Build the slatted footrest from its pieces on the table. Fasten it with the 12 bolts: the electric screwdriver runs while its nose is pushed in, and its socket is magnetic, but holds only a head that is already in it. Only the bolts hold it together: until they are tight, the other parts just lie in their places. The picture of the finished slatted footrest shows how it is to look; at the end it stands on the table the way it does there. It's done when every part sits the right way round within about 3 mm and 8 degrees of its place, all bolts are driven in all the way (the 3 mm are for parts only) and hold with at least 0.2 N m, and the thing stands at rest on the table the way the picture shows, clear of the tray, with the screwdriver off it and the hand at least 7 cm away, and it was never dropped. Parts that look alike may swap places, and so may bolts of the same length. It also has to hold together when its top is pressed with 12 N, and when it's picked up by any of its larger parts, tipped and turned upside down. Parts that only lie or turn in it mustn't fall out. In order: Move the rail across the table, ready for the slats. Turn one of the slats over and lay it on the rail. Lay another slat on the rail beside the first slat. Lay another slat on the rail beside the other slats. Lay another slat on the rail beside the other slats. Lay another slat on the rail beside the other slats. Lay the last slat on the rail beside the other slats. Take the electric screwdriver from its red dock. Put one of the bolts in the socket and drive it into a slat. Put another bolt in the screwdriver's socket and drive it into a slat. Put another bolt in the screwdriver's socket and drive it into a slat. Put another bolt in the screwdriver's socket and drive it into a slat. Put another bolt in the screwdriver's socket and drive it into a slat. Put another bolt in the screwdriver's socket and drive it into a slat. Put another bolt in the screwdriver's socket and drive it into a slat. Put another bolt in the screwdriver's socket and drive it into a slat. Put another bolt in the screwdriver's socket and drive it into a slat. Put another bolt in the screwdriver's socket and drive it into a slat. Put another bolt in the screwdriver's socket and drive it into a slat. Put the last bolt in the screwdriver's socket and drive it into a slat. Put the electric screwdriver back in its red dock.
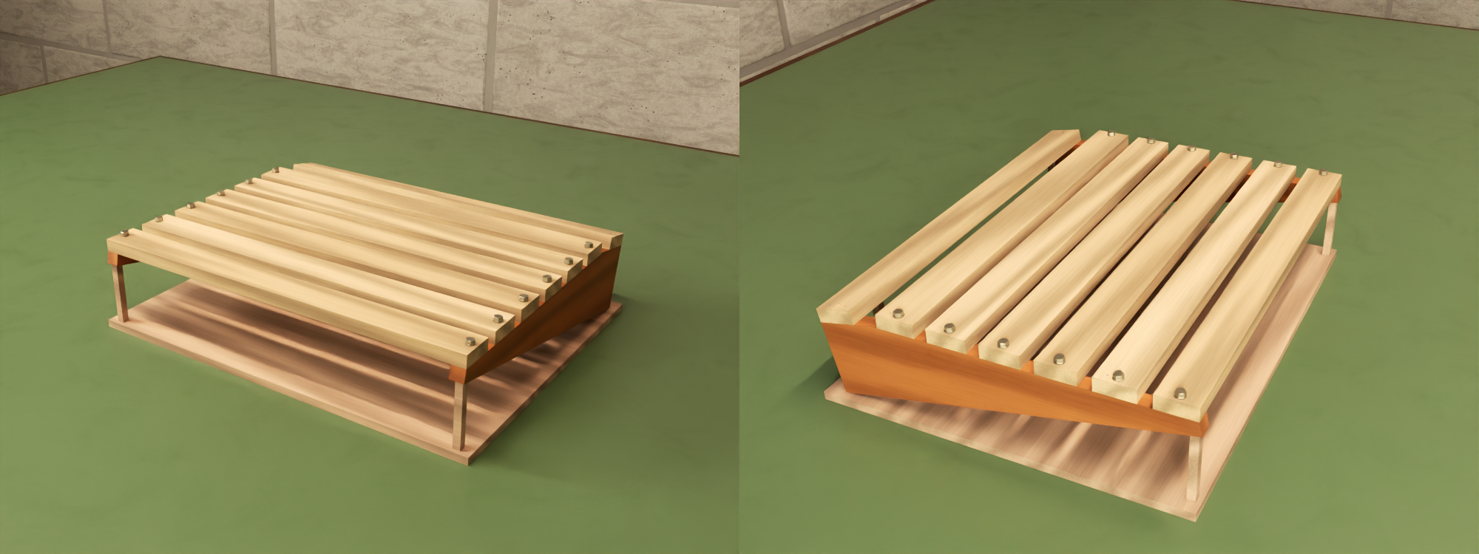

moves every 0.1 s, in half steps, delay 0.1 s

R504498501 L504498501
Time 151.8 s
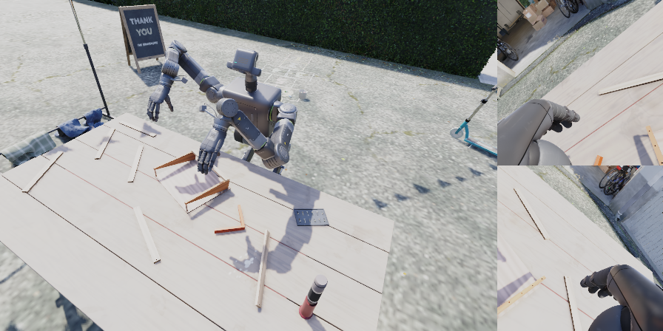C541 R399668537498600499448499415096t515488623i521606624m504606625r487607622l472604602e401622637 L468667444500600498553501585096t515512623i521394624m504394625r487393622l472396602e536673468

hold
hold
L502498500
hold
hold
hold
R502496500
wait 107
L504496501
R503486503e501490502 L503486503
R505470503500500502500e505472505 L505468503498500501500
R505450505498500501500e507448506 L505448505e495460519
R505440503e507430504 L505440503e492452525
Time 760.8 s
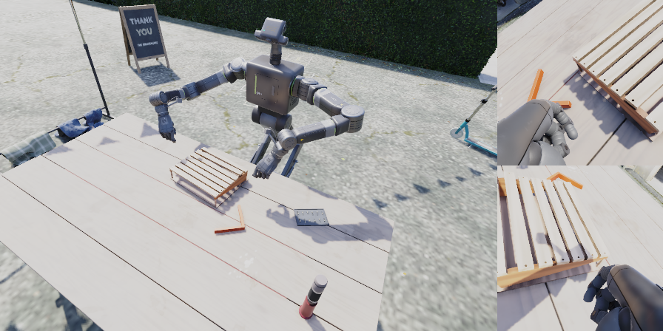C541 R408707541520597516516513402027t516518606i516576607m506543574r490540566l479539559e419676625 L524708475501596528578482560021t517478606i517427608m506457574r490460566l478461560e618639497

hold
L501498502
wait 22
L495498505500498500500
L485500511498496501500
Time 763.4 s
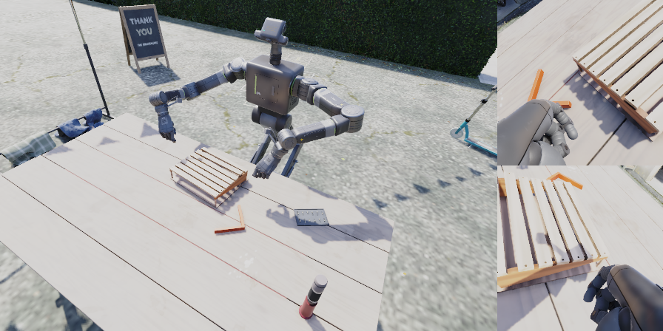C541 R408707541520597516516513402027t516518606i516576607m506543574r490540566l479539559e419676625 L524708475501596528578482560021t517478606i517427608m506457574r490460566l478461560e618639497

L468504521494494500500
L453506530490494500500
L438510540486492499500
L427512546484488498500e426498475
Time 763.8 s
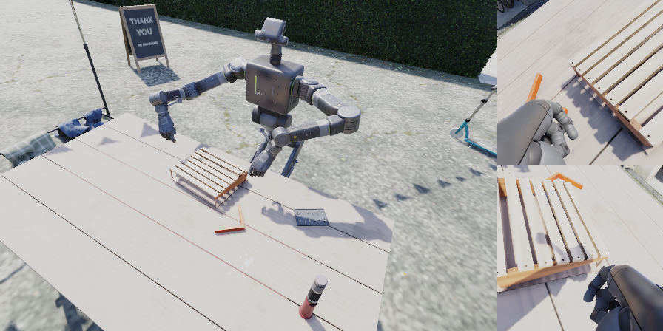C541 R409707541520597516516513402027t516518606i516576607m506543574r490540566l479539559e419676625 L515709480500598522575485565021t517478606i517427608m506457574r490460566l478461560e611640494

L419514550484486498500
L417512551482488500500
L419512552482488500500
L419512550482488500500e391512491
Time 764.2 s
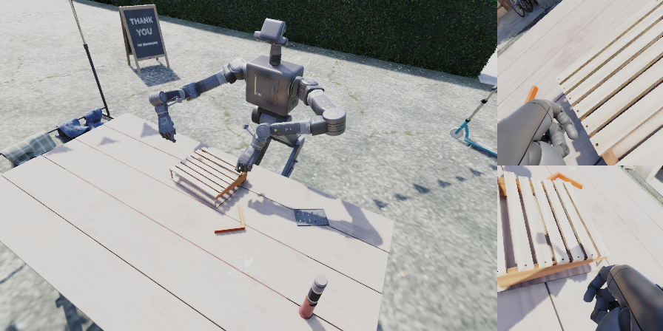C541 R408707541520597516516513402027t516518606i516576607m506543574r490540566l479539559e419677625 L501712487500599512570492571021t517478606i517427608m506457574r490460566l478461560e598640491

L422514547484488500500
L430516542485488500500
L446522534490490500500
L463524526492494500500
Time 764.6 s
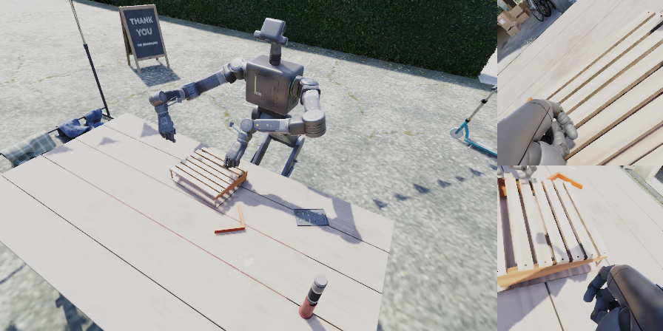C541 R408707541520597516516513402027t516518606i516576607m506543574r490540566l479539559e419676625 L485716497500600500563500578021t517478606i517427608m506457574r490460566l478461560e573645490

L482526514494496500500e463514507
L494524507
L500518502
L502512500
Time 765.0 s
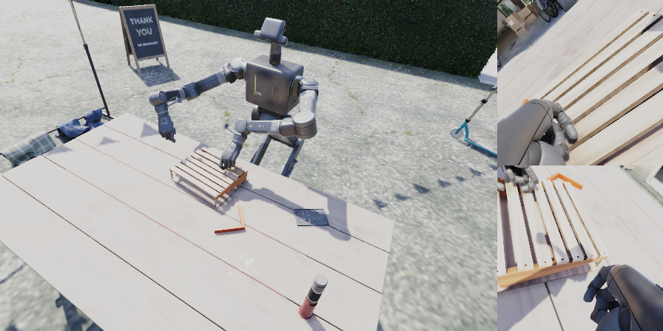C541 R408707541520597516516513402027t516518606i516576607m506543574r490540566l479539559e419676625 L482721498500600498561502579021t517478606i517427608m506457574r490460566l478461560e568647491

L502504500
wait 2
L504498501
hold
Li500501500
hold
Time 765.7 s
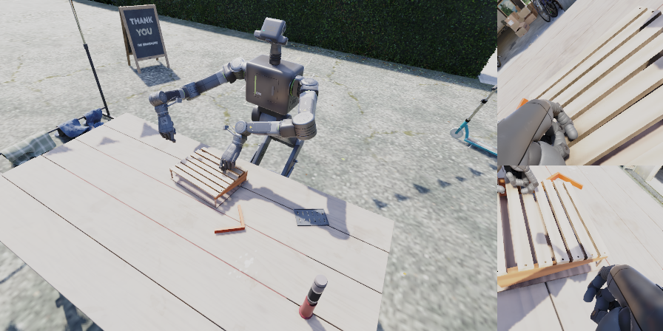C541 R408707541521597516516513402027t516518606i516576607m506543574r490540566l479539559e419676625 L482721498500600498562502579021t517478606i517428608m506457574r490460566l478461560e568648491

Lt500499500m500500499r500500499l501500499
Li500501500
Lm500500498l501500498
Lt500499500r500500499l500500499
Ll500500499
Lt500499500i500501500
hold
hold
Lt500499500
Li500501500
hold
Lt500499500
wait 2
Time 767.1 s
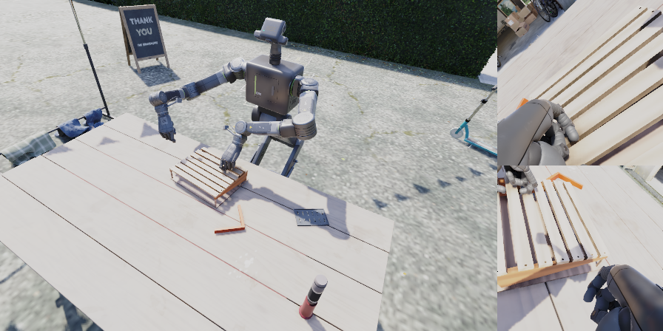C541 R408707541520597516516513402027t516518606i516576607m506543574r490540566l479539559e419676625 L482721498500600498562502579016t517475606i517431608m506457572r490460564l479461558e568648491

Lt500499500i500501500
hold
Lm500500502r500500502l500500502
L505496497
L508494494
L510494492
L510498492
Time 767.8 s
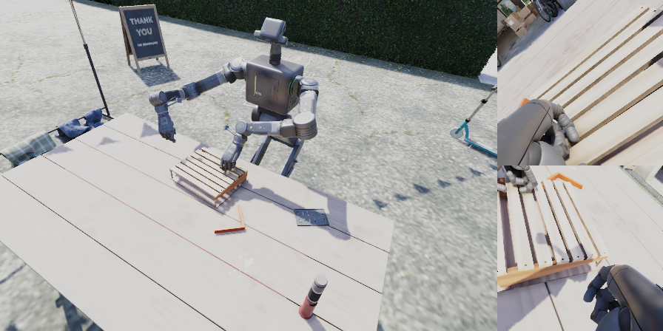C541 R408707541521597516516513402027t516518606i516576607m506543574r490540566l479539559e419676625 L483721497500600498562502579015t517474606i517432608m506457574r490460566l479461560e569648491

L511498490
L509498490
L511498490
L511498490
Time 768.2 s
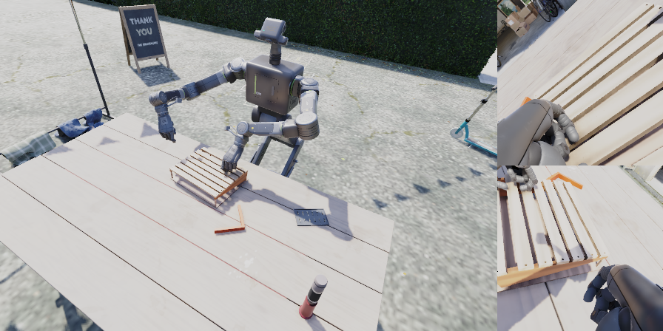C541 R408707541521597516516513402027t516518606i516576607m506543574r490540566l479539559e419676625 L485721495500600498562502579015t517474606i517432608m506457574r490460566l479461560e571647491

L511498490
L510498492
L507498498
L503498505
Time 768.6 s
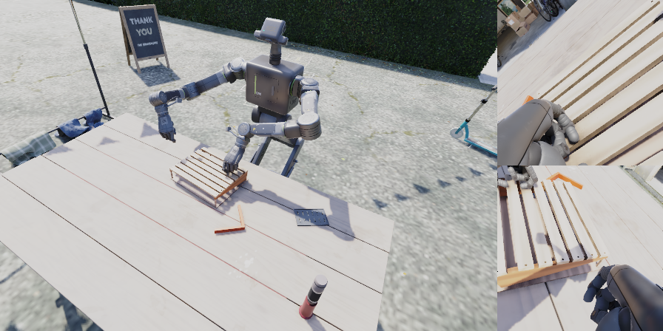C541 R408707541520597516516513402027t516518606i516576607m506543574r490540566l479539559e419676625 L486721494500600498561502579015t517474606i517432608m506457574r490460566l479461560e573647491

L500498510
L499498514
L497498512
L496498509
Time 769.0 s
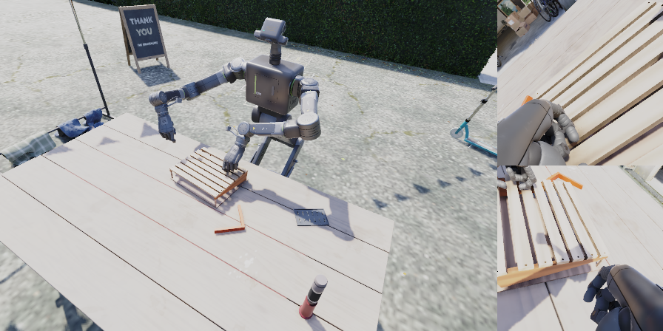C541 R408707541520597516516513402027t516518606i516576607m506543574r490540566l479539559e419676625 L486721496500600498562502579015t517474606i517432608m506457574r490460566l479461560e572648491

L496498507
L496498509
L496498509
L496498509e487494501
